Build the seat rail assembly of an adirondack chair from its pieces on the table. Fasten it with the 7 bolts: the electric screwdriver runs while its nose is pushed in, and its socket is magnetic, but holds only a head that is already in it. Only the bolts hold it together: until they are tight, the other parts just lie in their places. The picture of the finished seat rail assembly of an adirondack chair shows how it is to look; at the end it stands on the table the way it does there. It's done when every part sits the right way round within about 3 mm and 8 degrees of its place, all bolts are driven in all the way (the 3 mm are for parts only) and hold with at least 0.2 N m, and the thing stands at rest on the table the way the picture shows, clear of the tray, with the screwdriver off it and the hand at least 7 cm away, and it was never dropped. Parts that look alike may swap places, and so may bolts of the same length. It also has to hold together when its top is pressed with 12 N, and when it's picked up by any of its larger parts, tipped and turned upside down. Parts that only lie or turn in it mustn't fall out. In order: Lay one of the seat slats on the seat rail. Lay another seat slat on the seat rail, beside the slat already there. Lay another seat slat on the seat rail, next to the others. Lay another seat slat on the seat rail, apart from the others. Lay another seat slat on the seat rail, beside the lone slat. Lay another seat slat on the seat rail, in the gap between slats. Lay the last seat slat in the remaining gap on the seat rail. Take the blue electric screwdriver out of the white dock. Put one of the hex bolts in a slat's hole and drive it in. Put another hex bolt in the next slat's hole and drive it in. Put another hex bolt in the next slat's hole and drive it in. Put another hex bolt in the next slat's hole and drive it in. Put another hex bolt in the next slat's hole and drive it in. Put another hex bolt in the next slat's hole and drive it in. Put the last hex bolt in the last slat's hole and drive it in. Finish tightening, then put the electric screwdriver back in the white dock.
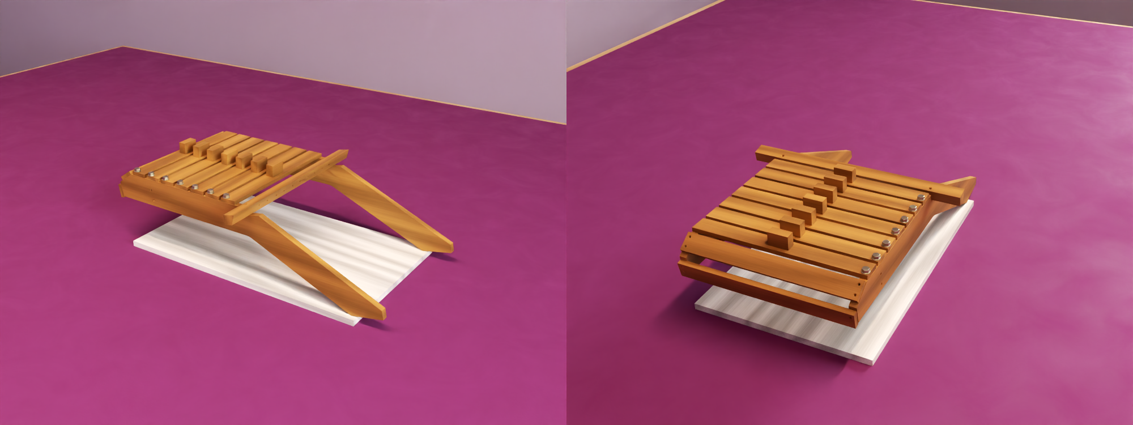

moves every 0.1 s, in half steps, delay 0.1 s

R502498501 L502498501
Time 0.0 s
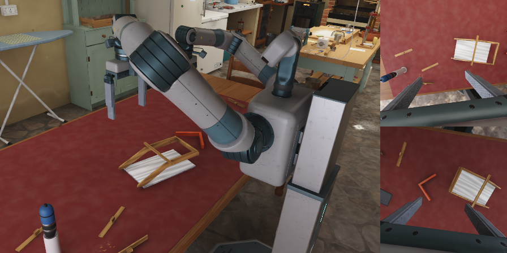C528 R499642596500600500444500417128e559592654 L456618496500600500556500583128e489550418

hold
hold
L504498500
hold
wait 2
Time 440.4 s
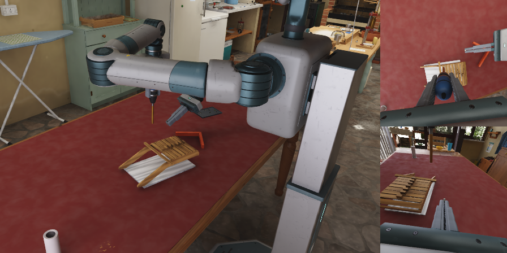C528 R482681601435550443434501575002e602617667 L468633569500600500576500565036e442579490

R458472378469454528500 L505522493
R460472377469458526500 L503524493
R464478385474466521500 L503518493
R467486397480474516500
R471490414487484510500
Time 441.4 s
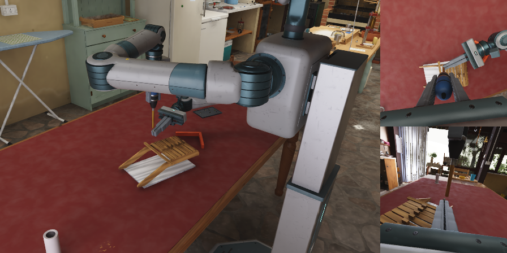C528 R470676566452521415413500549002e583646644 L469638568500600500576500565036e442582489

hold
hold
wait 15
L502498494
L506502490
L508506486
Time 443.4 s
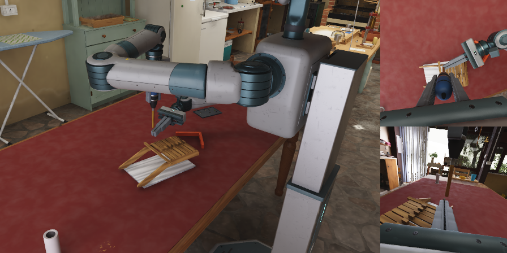C528 R470676567453521414412500548002e583646644 L469638568500600500576500565036e442582489

R501496498 L507508488
L503508493
L502506496e501500498
Re496498498 L501504498
L502500501
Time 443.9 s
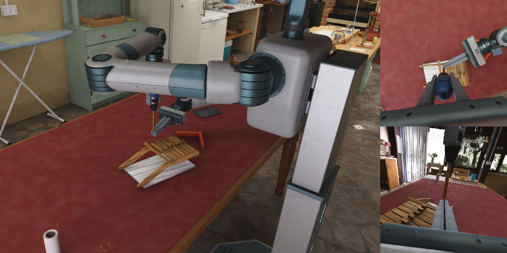C528 R470676567453521414412501548002e582646644 L470640567500600500576500565036e442583487

hold
R504496502504500500500
R506496502510500496500
R506498502519500491500
R506498502525500487500 L503498497500504500500
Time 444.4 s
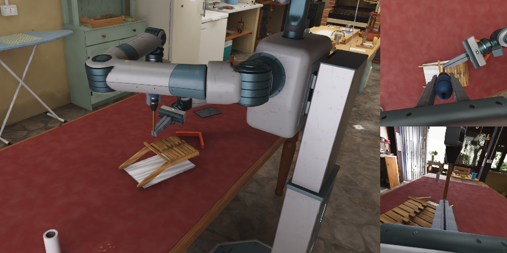C528 R470677567453525415412500548002e582644645 L470640567500600500576500565036e442583487

R506498502528500484500 L503498497500514500500
R505500504525500487500 L503498497500538500500e500494500
L503498499500574500500
L503496499500608500500
L504496500500632500500
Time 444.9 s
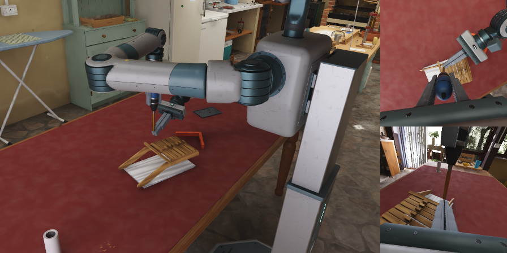C528 R470677568456542420412500548002e577631652 L470640567500600500590500543036e442583487

L505496498500644500500
R503498497 L505496498500648500500
L503498497500624500500
L503498497500572500500
L503498499502506501500e500498500
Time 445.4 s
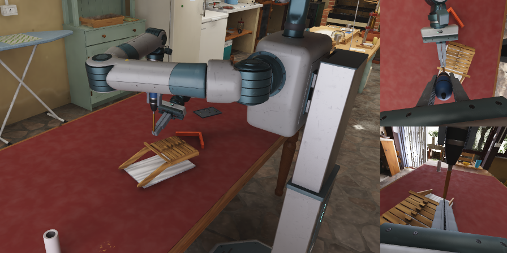C528 R471677568456542420412500548002e577631653 L470641566500600499587500452036e442583488

L501498498502440501500
L501498498500394500500
L501498498500368500500
R501496498500500500500 L500498500500358500500e499502502
Re493500501 L501498498500354500500
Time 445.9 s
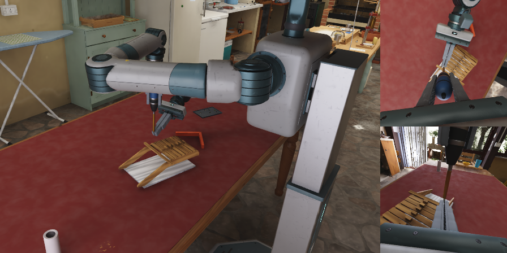C528 R471677568456542421412500548002e577631653 L470641566500600500600500501036e442583487

L499496497500370500500
L499494497500414500500
R503496499 L502498496500456500500
hold
hold
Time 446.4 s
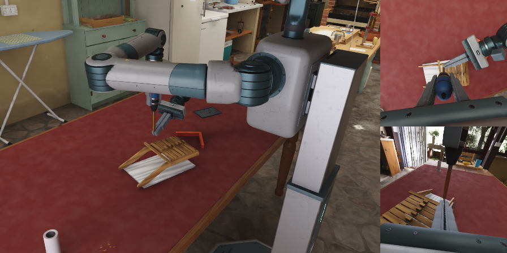C528 R471677567457542421412500548002e577630653 L470641566500600500577500564036e442582487

hold
hold
R501498498
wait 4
R503496499
L501496498
L501490498
R503498499 L500482500
R501498498492500503500 L498476506
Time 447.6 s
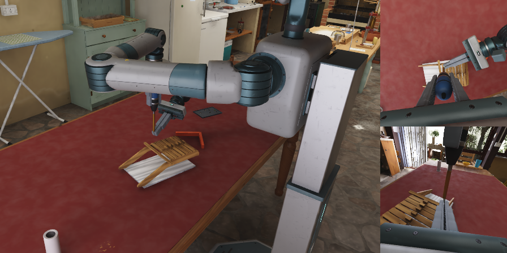C528 R471677568456542421412500548002e577630653 L470640566500600500576500565036e442582487

R500500496486500507500 L495474511
R500500496480500511500 L496482509
R500498496477500514500 L498488506
R500498496477500514500
R500498496478502512500
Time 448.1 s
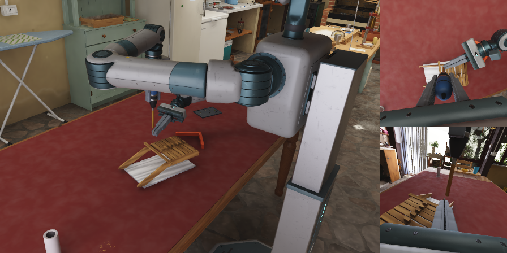C528 R470677567455531416412500548002e580638649 L469637568500600500576500565036e442580488

R502498496484502508500
hold
hold
hold
hold
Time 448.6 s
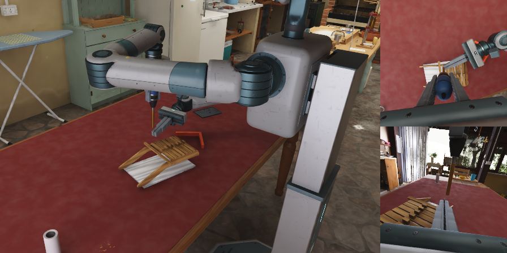C528 R470677567453521414412500548002e583646644 L469637568500600500576500565036e442580488

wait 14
L507502494
L511510489
L512516488
L508516490
L504512495
hold
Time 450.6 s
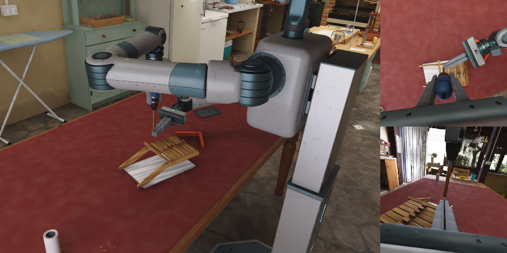C528 R470677567453521414412501548002e583646644 L470640567500600500576500565036e442582487

L502502501
hold
R501496498503500499500 L504498502
R503494499505500498500 L503498503
R503494499514500493500
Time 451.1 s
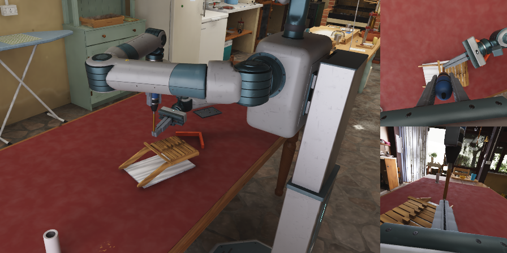C528 R470677567453522414412501548002e583645644 L470641567500600500576500565036e442583487

R504496502522500490500 L502496501500502500500
R504496502527498487500 L503496499500508500500
R505496504528498486500 L504498500500520500500
R505498504520500489500 L504498500502552501500
L504500500500588500500
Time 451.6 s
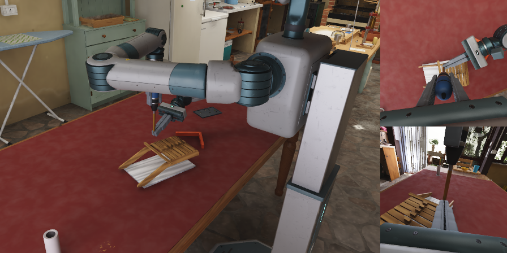C528 R470677567455537418412500548002e579635651 L470641567500600500579500562036e442582488

L504500500500618500500
L505500498500634500500
L505496498500642500500
R501496498 L503496497500644500500
L503496497500608500500
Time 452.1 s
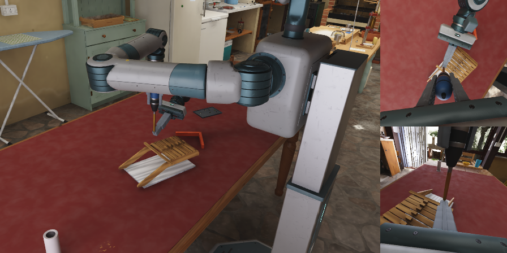C528 R471677568456542420412500548000e577631653 L471641567500600500599500489036e442583489

L503498497500556500500
L501498498500484500500e500496500
L501498498500424500500
L499498497501384498500
L501500498500364500500
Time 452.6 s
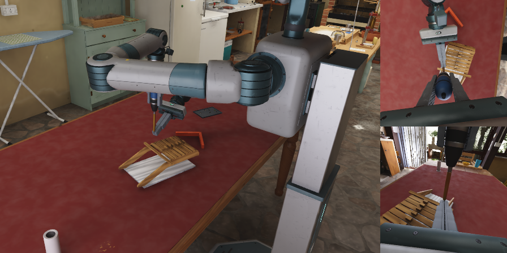C528 R471677568456542421412500548001e577630653 L471641567500600499592500461036e442583489

L501498498501356498500
L501498498500354500500e500504500
L501498498500382500500
L501498498500428500500
hold
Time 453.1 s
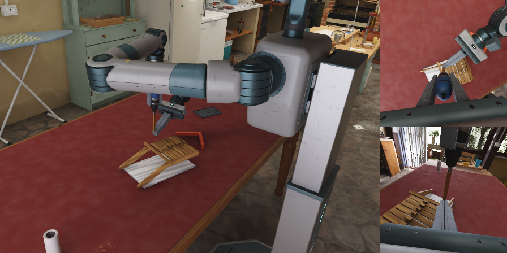C528 R471677568456542421412500548000e577630653 L470641567500600500585500553036e442583488

hold
L503498499
hold
hold
hold
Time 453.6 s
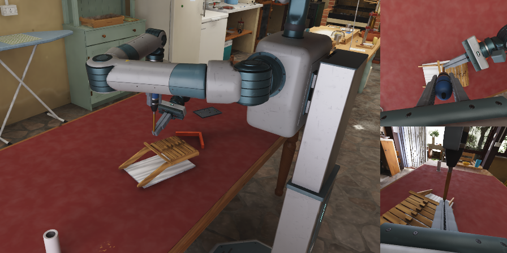C528 R471677568456542421412500548002e577630653 L470641567500600499577500564036e442583488

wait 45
R501498498500500500525
hold
hold
hold
R503500497
